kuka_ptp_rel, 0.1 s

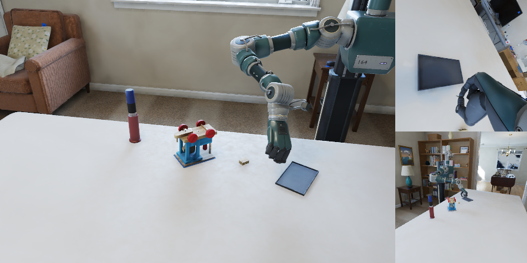R joints 41 75 -54 105 60 -54 10, 510 -356 45, -6 -22 -97, 94 33 -13, 0, tips 18 40 106, 19 53 108, 7 44 70, -9 41 62, -21 40 56. Torso joints 633. Base. Camera 1397 -486 662, -85 -13 -51, -16 99 1

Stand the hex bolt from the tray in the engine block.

PTP_REL {A1 -0.55, A2 2.09, A3 -0.08, A4 -0.77, A5 0.56, A6 2.25, A7 -4.62}
